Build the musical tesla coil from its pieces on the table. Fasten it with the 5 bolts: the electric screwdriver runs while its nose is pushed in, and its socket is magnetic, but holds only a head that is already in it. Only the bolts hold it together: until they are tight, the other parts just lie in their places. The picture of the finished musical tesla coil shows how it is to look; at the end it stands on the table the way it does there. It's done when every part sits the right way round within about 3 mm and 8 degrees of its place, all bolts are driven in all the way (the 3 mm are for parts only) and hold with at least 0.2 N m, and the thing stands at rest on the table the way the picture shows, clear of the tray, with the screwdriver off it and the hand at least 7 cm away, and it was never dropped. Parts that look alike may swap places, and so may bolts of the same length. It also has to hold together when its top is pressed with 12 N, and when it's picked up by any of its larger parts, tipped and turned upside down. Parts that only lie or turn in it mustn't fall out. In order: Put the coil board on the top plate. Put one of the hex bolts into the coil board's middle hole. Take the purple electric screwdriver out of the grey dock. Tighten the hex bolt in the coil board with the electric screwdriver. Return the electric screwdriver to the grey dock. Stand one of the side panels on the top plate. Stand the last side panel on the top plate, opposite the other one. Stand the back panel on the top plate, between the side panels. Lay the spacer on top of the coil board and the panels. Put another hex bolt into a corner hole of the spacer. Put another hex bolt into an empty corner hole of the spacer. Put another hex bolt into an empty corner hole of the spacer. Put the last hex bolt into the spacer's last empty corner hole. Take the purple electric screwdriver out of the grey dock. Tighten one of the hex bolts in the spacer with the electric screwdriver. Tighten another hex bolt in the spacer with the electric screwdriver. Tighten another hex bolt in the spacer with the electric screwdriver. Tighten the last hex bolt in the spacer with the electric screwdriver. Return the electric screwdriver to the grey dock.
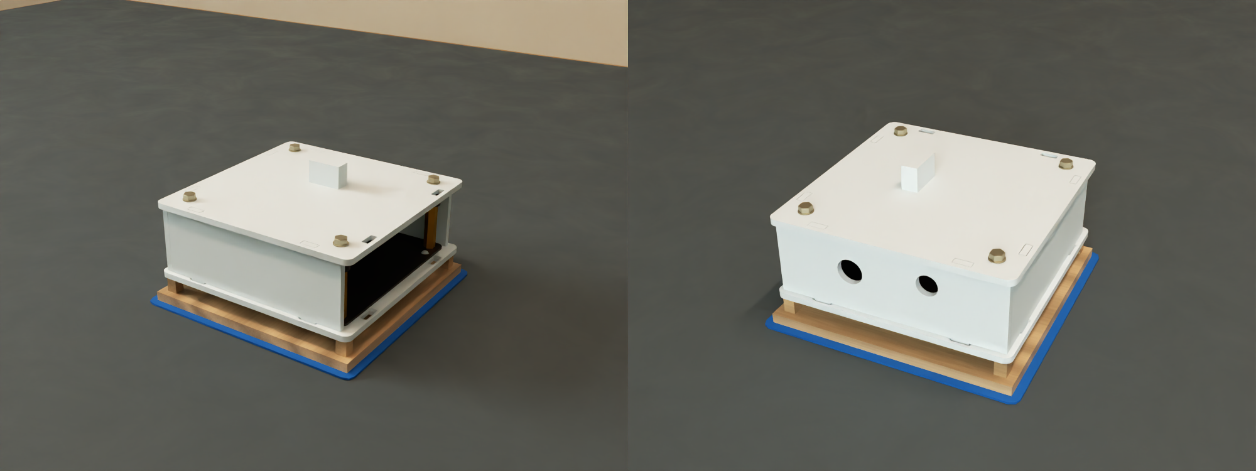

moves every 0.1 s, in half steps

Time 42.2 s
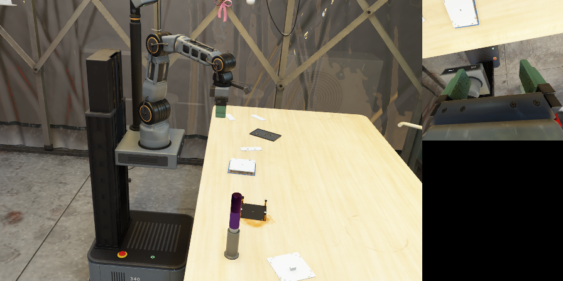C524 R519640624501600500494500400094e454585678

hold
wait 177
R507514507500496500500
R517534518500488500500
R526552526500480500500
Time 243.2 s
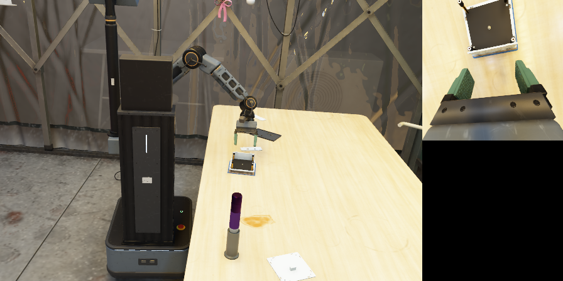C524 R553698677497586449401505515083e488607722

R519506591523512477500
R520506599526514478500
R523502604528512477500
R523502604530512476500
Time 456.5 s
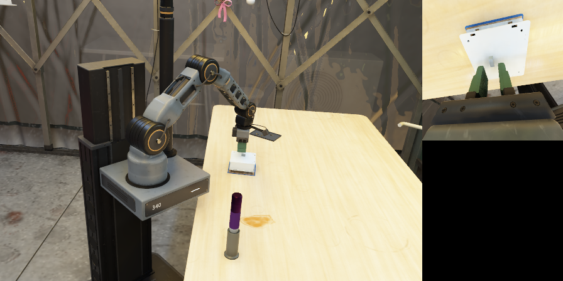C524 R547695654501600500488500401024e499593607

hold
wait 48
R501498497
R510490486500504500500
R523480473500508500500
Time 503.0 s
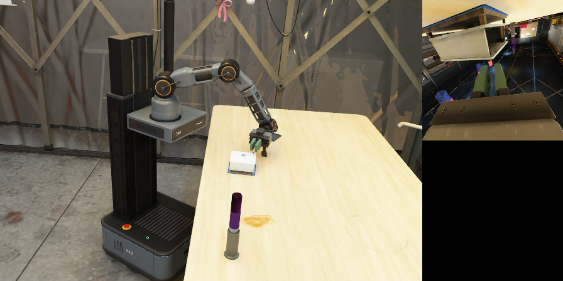C524 R561693659457518412590500456012e530618709

R500486500
hold
hold
hold
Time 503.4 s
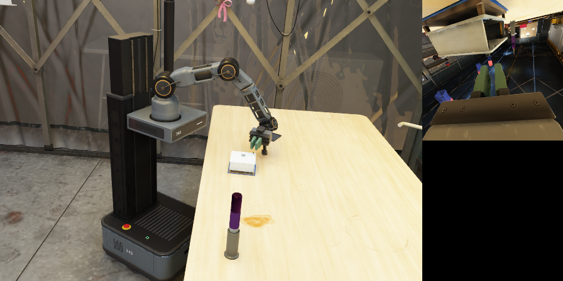C524 R561691659457518412590500456012e529617709

hold
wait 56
R503502512506500498505
R509508535515498497500
R512514559523498495504
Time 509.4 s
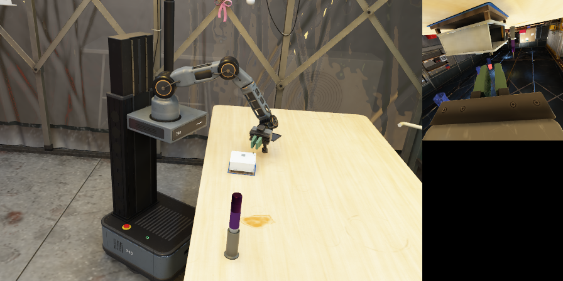C524 R562693665458525413590501457015e529615711

R515520574529498490500
R519524583534496490500
R520522589536496489500
R522520596537496488505
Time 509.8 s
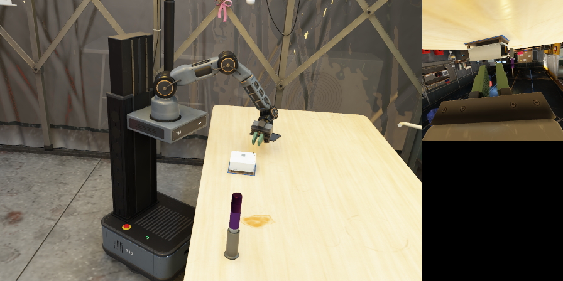C524 R566697683463550421592504460016e528611719

R524518594537494488500
R525520593537494488508
R524522592537494488500
R524522592537492488500
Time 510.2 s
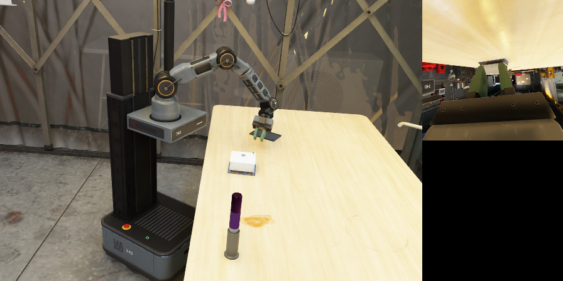C524 R572702704473572437594506466024e525607726

R524522594539492486500
R526520598538492485505
R528520597536492486500
R528520590534492487500
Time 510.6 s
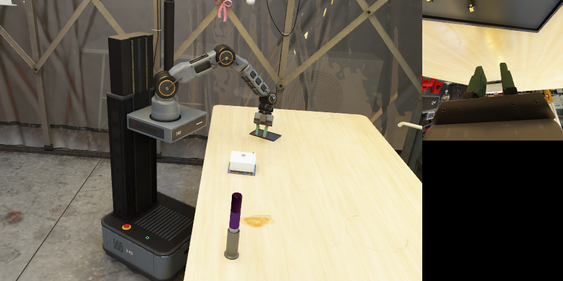C524 R577706725485589457596504474029e523606732

R523518578530494487500
R517514566526494488503
R511510550521494491500
R508504531513496494500
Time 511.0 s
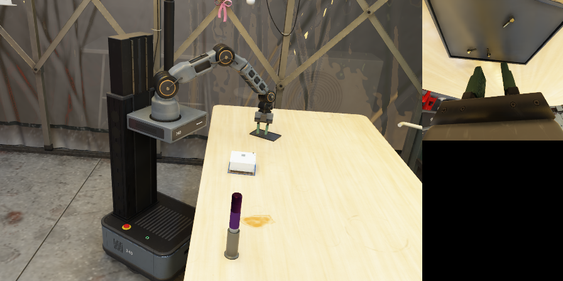C524 R581709738494596473598500478032e523606735

hold
R499500503
hold
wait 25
R500502500500502500492
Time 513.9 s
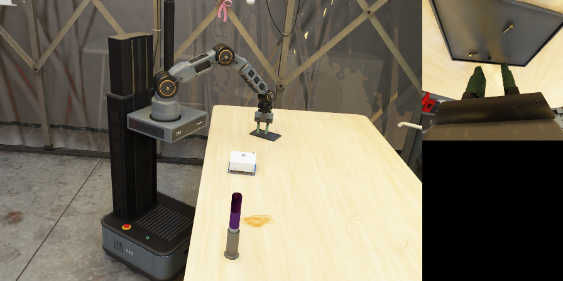C524 R581709739494596474598500479032e522605735

R501506502
R501508502500502500484
R499510503
R498510504500502500481
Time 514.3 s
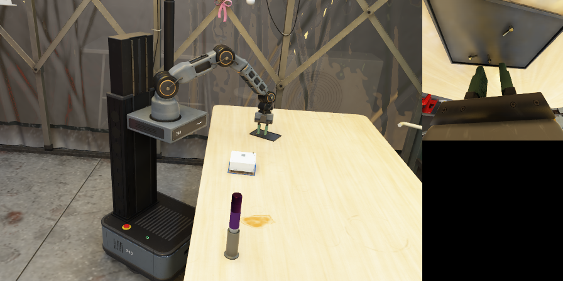C524 R581711740494596474597500477021e523607735

R498510504
R499510503500502500500
R501510502
R500510500
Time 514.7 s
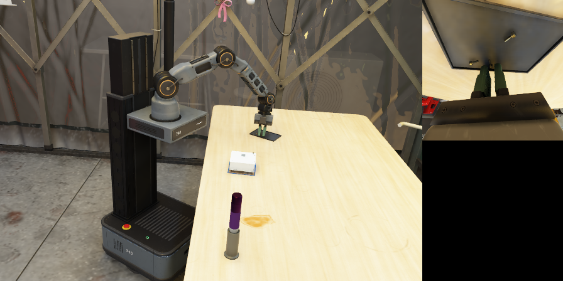C524 R581713740493596474597500476011e524609736

R500508500
R500508500
R500500500
hold
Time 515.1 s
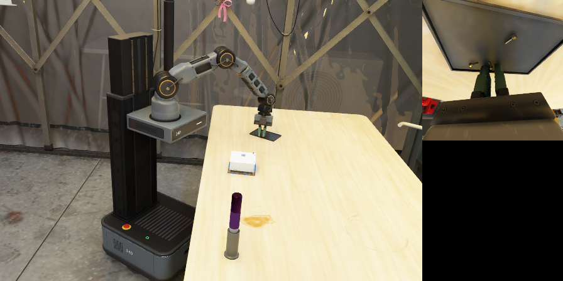C524 R581714740494596474597500476011e524609736

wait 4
R499500498
hold
R498500497
R499500496
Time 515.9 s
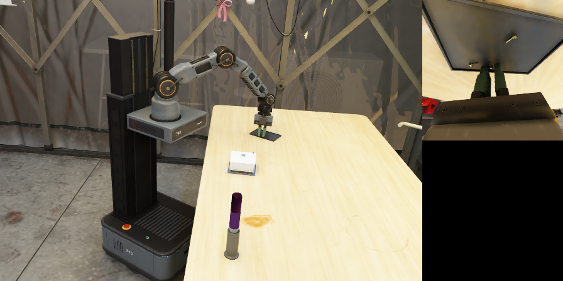C524 R581713740494596474597500476011e524609736

R499500496
hold
R499502498500500500489
hold
hold
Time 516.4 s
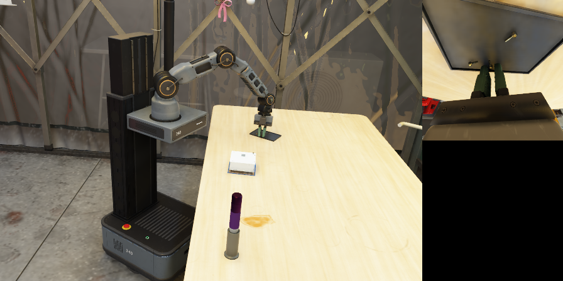C524 R581713740493596474597500476007e524609736

hold
hold
hold
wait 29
R499498498
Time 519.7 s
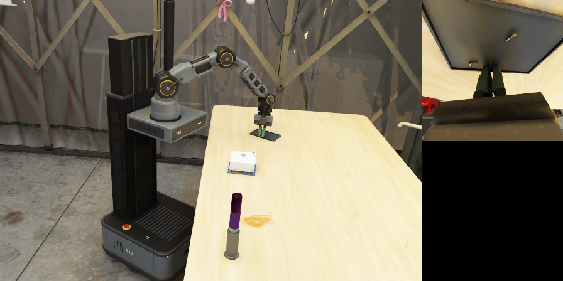C524 R581713740494596474597500476006e524609736

R498484494499500506500
R493470486496504512500
R485458474492508520500
R476452460488510529500
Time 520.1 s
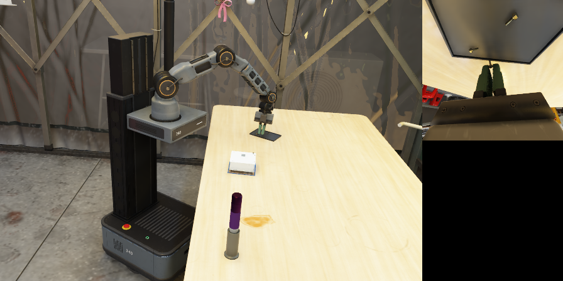C524 R579708736485595471596507473006e523607734

R467448445484512541500
R460446435477516549500
R457452428471516547500
R457460423467512545500
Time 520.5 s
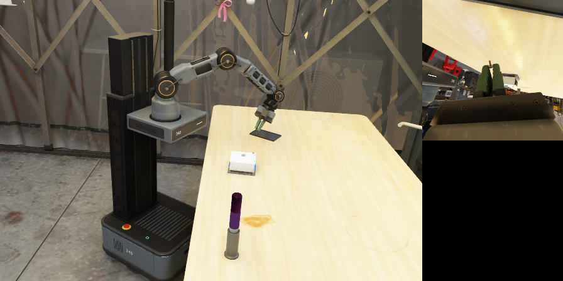C524 R571697723453579461586532460006e526610730

R454470415461508540500
R451482408457506533500
R446492404453502526500
R447494401452500522500
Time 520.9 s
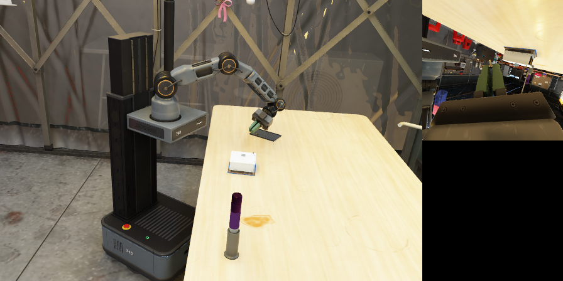C524 R560692704434550444575538445006e528614724

R448492403451498516500
R451492403448496512500
R454490404448494508500
R455490405448494505500
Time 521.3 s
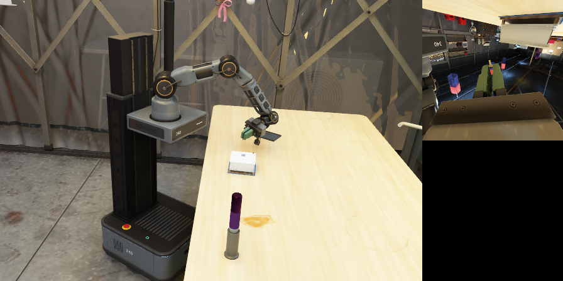C524 R549690683431519430572522435006e529616717

R457494413452492503500
R462498424458490501500
R469506442468492502500
R478510459477494501500
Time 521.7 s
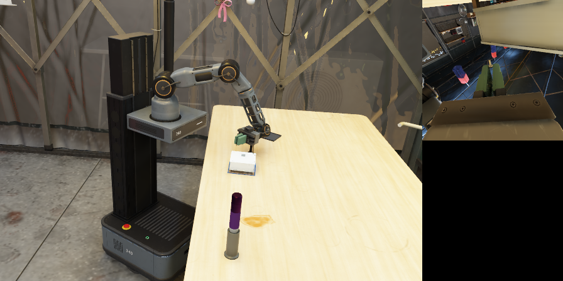C524 R541690666435495425575503434006e530619708

R489514476
R495514489496498501500
hold
hold
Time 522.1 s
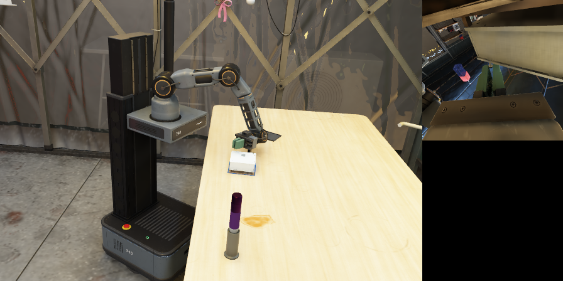C524 R539692663436490424577500436006e531623706

hold
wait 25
R500502500
R501506502
R501508502
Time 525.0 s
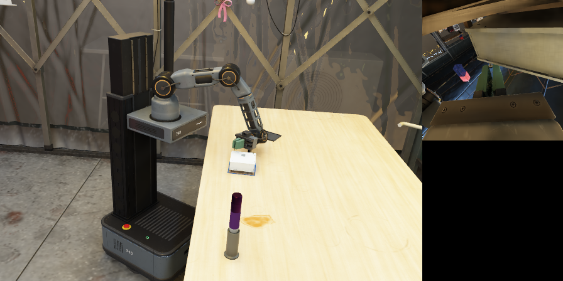C524 R539693663436491424577500436006e531623706

R499508503
R499506503
R498506501
R499506498
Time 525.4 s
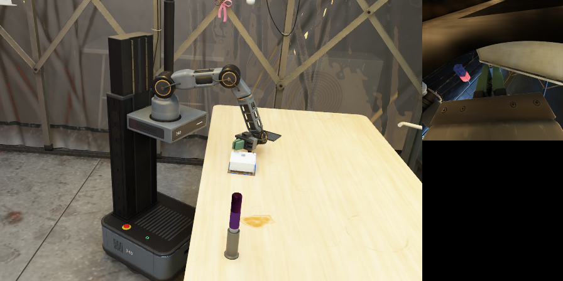C524 R539694664436491424577500436006e531624707

R499506498
R499504498
R500504500
R502504499
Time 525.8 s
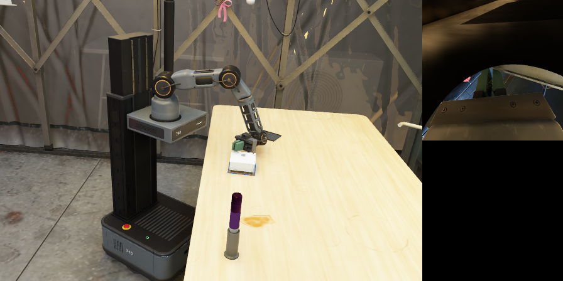C524 R539695663436491424577500436006e531625707

R500504500
R500504500
R500506500
hold
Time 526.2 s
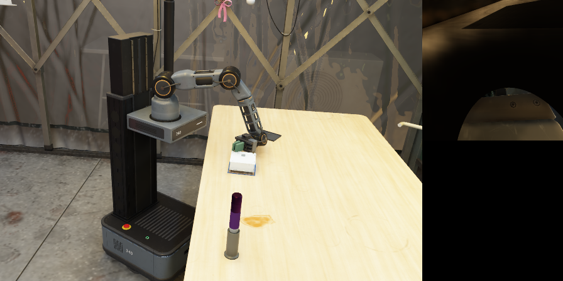C524 R539696663436490424577500436006e532626707

R500502500502500499500
hold
hold
hold
hold
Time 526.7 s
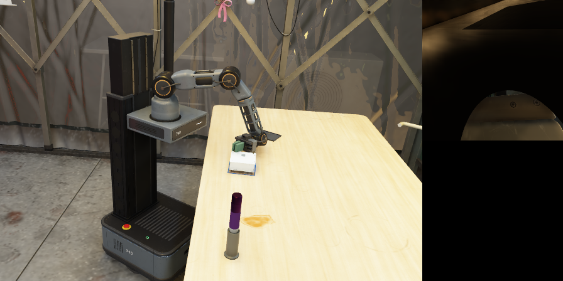C524 R539696663436491424577500436006e531626706

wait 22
R500502500500500500514
R500502500500500500506
hold
hold
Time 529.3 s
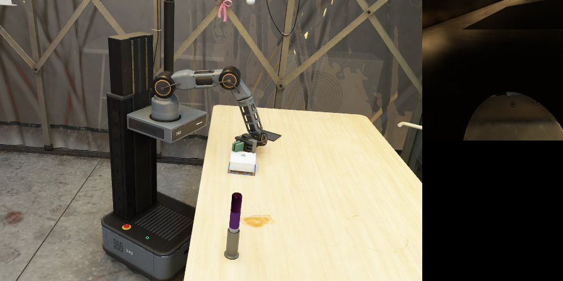C524 R539696663436491424576500436010e531626706

hold
hold
hold
hold
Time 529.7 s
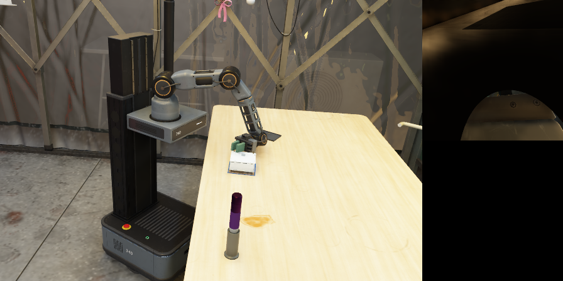C524 R539696663436491424577500436013e532626707

hold
hold
R500498500
R500492500
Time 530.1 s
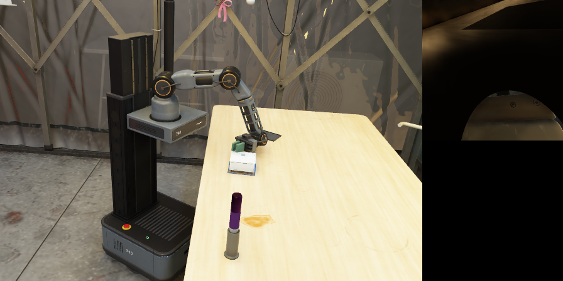C524 R539696663436491424577500436012e531626707

R499486498
R499482498
R500480500
R498482501
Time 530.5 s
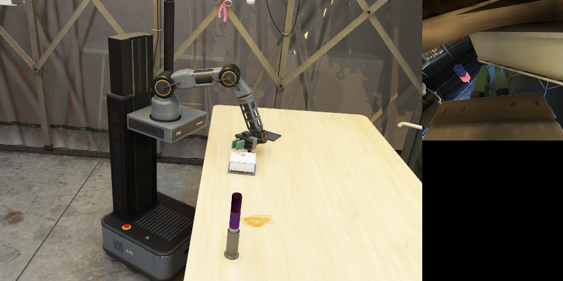C524 R539693663436491424577500436012e531623707

R500488500
hold
R500498500
hold
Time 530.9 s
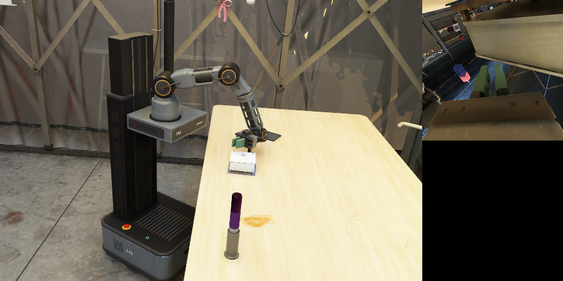C524 R539691663436491424577500436012e530621707

hold
hold
hold
hold
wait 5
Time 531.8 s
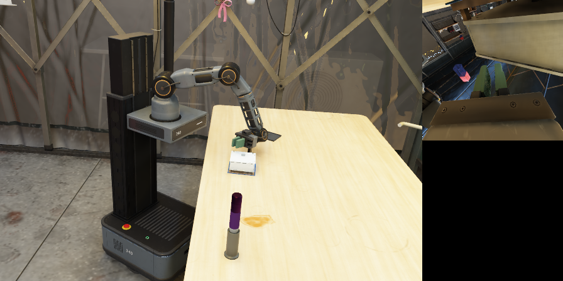C524 R539691663436491424577500436012e530621707

hold
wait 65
R503504512503500493505
R511510536507502478500
R520514559511504466504
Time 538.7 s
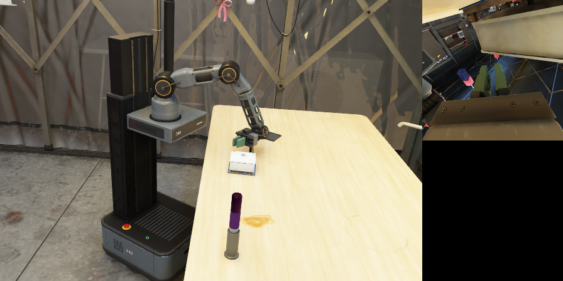C524 R541692669435501424576494435015e530620709

R527516573513506458500
R531520580517508453500
R533522586518512450500
R532522589518516450504
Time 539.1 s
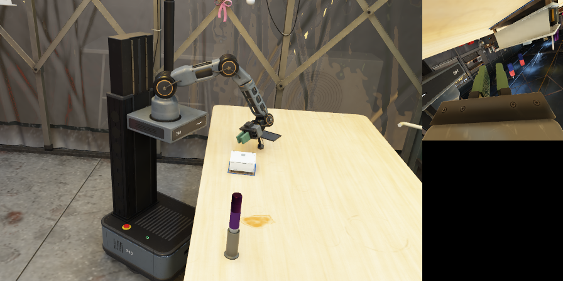C524 R548697687435532431565477428016e529614718

R531522592519520452500
R531522592520522454507
R531520592520524454500
R534520592521526455500
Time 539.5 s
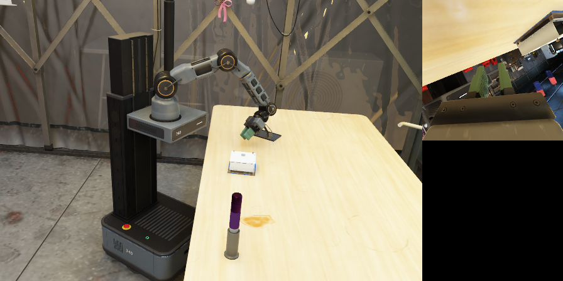C524 R555701707442562448542468415023e526610725

R534520592522530457500
R535518594524532460504
R534518595525534462500
R533518593526536464500
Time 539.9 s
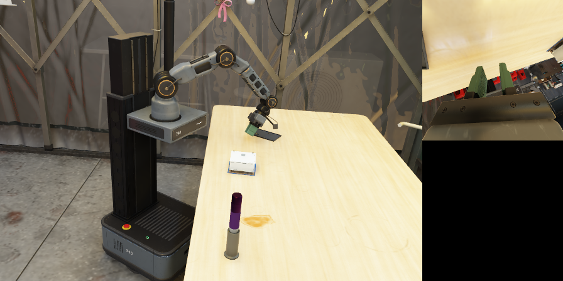C524 R562705728454585473511476404027e524606729

R533516591527536468500
R532514585526534471504
R529512574525532476500
R525510560521526481500
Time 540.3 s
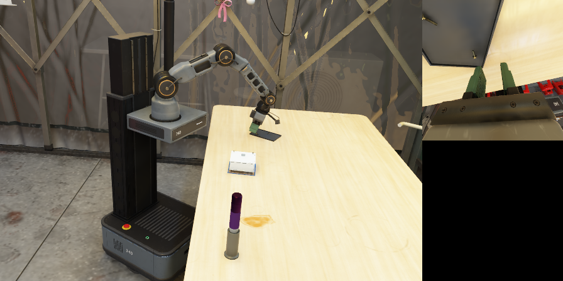C524 R569708745469595499484494402031e523605732

R520508545516520487500
R511504528510512493500
R505502511505506497500
R501502502502502499504
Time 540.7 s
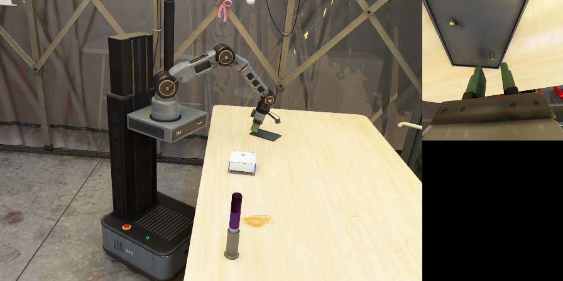C524 R572709751474596507476500403031e523605732

hold
hold
hold
R499500498500500500503
R499500498500500500497
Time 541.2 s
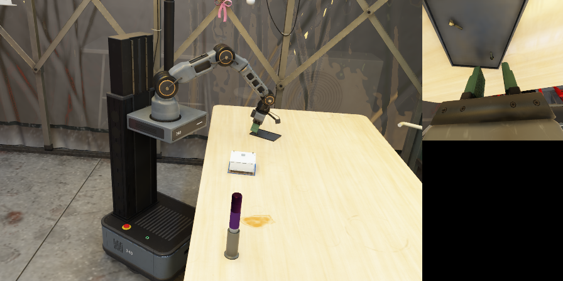C524 R572709751474596507476501403035e523605732

hold
hold
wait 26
R500502500500500500492
R502506499
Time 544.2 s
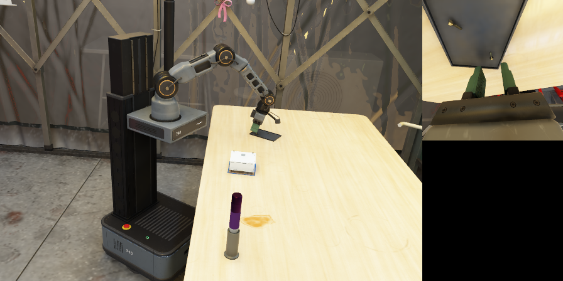C524 R571709750474596507476501403032e523605732

R502508496500500500484
R501510494
R501510497502500499479
R501510497
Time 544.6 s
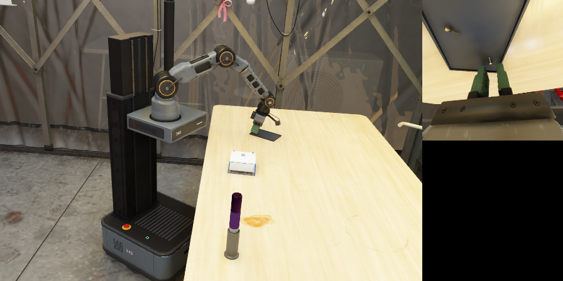C524 R572711750474596507476501403014e524607732

R501510497500500500500
R500510500
R501510502
R500510500
